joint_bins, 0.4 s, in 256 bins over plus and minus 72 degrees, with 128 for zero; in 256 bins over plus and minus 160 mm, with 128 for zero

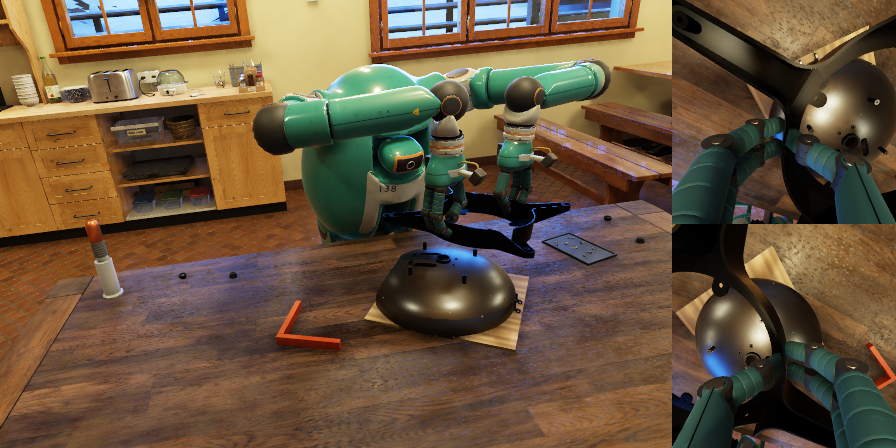R joints 109 56 -70 97 99 -95 142, 505 -118 218, 0 1 -100, 25 -97 -1, 0, tips 0 -5 142, 12 8 145, -12 8 146. L joints 107 56 -70 109 -83 86 1, 457 79 194, 2 -9 -100, 24 -96 10, 0, tips 0 7 144, 12 -7 146, -12 -7 146. Torso joints 427. Base. Camera 1197 -618 614, -85 34 -41, 40 91 -8

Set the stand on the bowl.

118 139 128 144 123 135 119 0 128 128 128 128 128 128 128 128 128 133 114 120 135 126 129 161 0 128 128 128 128 128 128 128 128 128 128 128 128 128
